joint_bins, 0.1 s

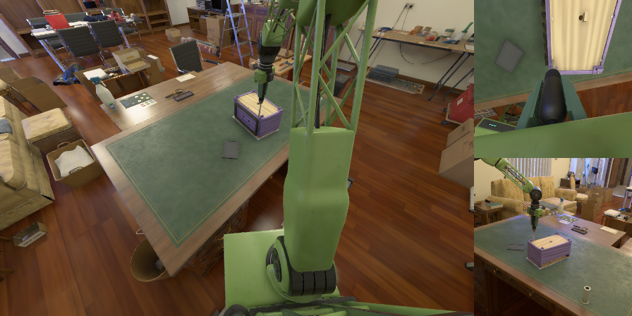R joints 2 29 100 0 51 136, 825 -21 287, 1 0 -100, 67 -74 0, 30. Torso joints 580. Base. Head -5 50. Camera 17 188 737, 64 -6 -77, -9 -100 0

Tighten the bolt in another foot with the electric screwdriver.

128 127 127 128 130 128 49 128 128 128 128 128 128
